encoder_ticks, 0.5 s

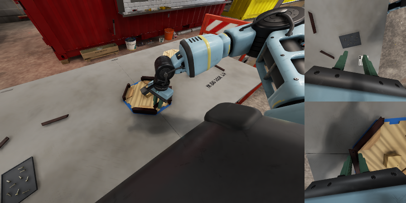R joints 143 52 -126 118 -84 63 136, 454 -248 79, 1 9 -100, 97 24 3, 20. L joints 125 67 -71 109 -80 111 -62, 452 369 257, 0 -1 -100, -96 29 0, 45. Torso joints 359. Base. Head -34 50. Camera 195 -42 496, 53 -36 -77, -55 -83 0
3672,2645,618,3392,1092,2769,3590,20,3468,2813,1237,3293,1135,3309,1337,45,359,0,0,2048,1665,2617

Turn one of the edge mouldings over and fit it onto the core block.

3631,2633,625,3387,1033,2805,3721,12,3478,2814,1231,3292,1139,3309,1337,45,357,0,0,2048,1665,2616
